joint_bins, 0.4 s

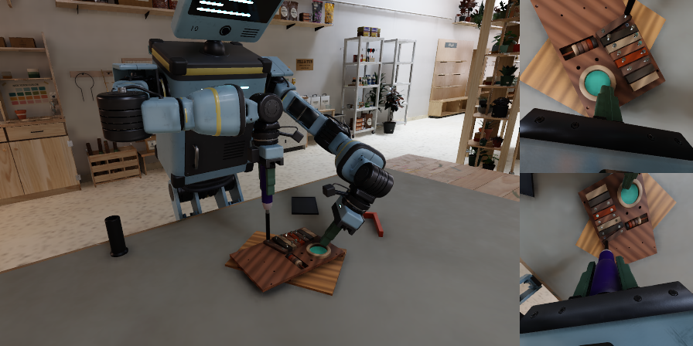R joints 105 21 -90 105 -95 89 6, 426 -39 193, 0 0 -100, 98 -20 0, 34. L joints 79 12 -63 50 86 -89 -100, 533 73 44, -34 -41 -85, -76 64 0, 0. Torso joints 456. Base. Camera 1022 -445 472, -80 51 -31, 55 83 -3

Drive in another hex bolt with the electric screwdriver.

128 128 128 128 128 128 128 47 128 128 128 128 128 128 128 0 128 128 128 128
